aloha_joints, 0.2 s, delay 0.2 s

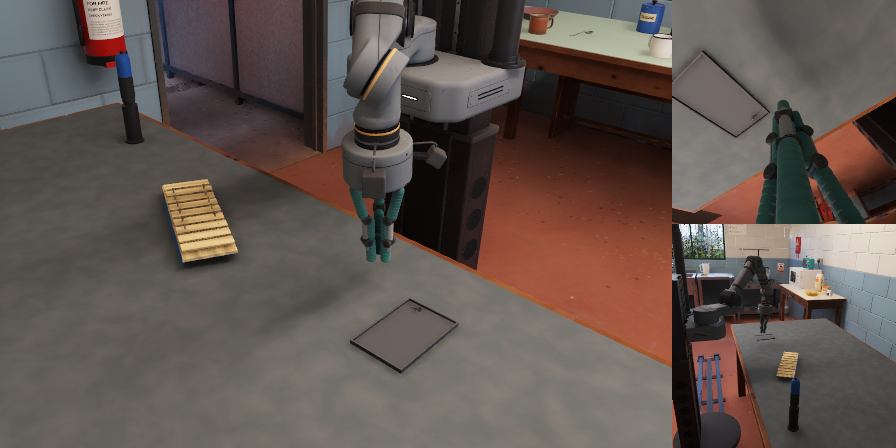R joints -25 -15 41 113 -4 37 18, 437 283 91, -11 -2 -99, 13 -99 1, 10. Torso joints 767. Base. Camera 1083 824 612, -62 -61 -49, -71 71 1
[-0.429, -0.270, 0.715, 1.970, -0.064, 0.649, 0.312, 0.08, 0.767, 0.000, 0.000, 0.000]

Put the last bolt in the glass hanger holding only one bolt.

[-0.528, -0.288, 0.807, 1.832, -0.053, 0.691, 0.402, 0.08, 0.767, 0.000, 0.000, 0.000]
